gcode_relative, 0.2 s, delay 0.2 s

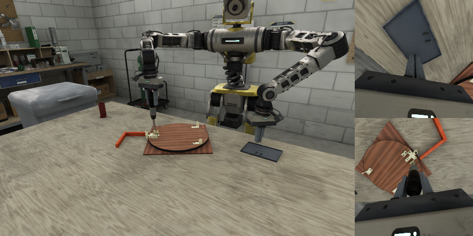R 509 -257 182, 0 0 -100, 0 -100 0, 31. L 405 220 42, 2 -5 -100, 60 -80 5, 2. Base. Camera 1280 329 481, -80 -47 -37, -49 87 -4

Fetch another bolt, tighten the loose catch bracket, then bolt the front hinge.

T1 G91 G1 X-0.5 Y0.0 Z-1.7 A0.0 B0.0 C0.0 S20.7
T2 G91 G1 X-2.2 Y-6.5 Z5.2 A-6.5 B-5.5 C-10.2 S0.0
